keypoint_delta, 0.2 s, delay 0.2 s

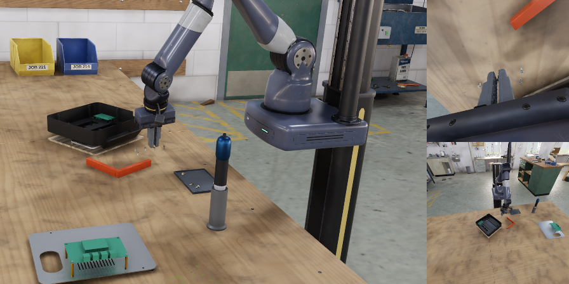R -133 618 1700, -3 96 26, -87 11 -49, 6. Base. Camera 664, 3 33 94, 100 -8 0

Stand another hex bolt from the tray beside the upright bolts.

R494518513482504488487498497 B500500500
